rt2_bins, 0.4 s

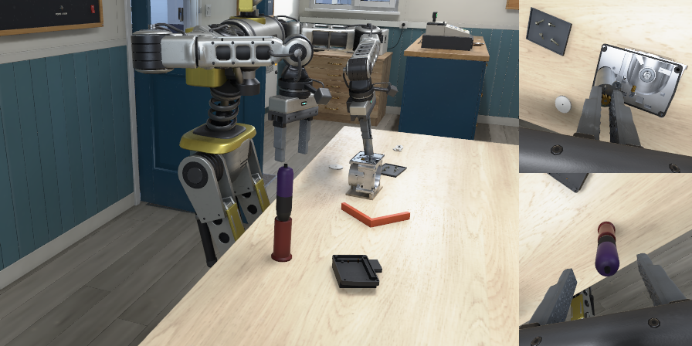R 318 -444 1014, 0 0 -100, -35 -94 0, 70. L 395 84 937, 14 32 -94, -7 -94 -33, 11. Base. Camera 616 -1488 1338, -31 89 -33, 94 34 3

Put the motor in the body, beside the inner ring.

0 128 128 128 128 128 128 94 129 131 127 118 132 128 255 128 128 128
